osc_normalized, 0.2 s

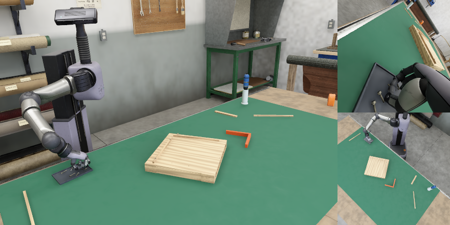R 192 -539 0, 1 0 -100, 88 48 0, 0, tips 15 34 89, 16 45 91, 6 38 53, -8 36 47. Base. Camera 715 -1499 654, -12 92 -37, 99 11 -4

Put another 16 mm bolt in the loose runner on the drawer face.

[0.000, 0.003, 0.016, 0.000, 0.000, 0.000, 1.00, 0.000, -0.007, 0.000, -0.004, 0.006, 0.000, 0.000, 0.000, 0.000, 0.000, 0.000, 0.000, 0.000, 0.000, 0.000]
